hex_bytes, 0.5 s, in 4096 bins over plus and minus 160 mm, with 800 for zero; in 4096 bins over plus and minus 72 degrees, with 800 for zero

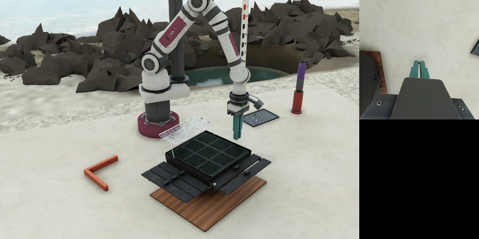R 195 731 1232, 0 100 0, 72 0 69, 5. Camera 773, -1 47 88, 100 3 0

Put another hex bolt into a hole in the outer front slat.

42D6555527FA7FA9A3F1B
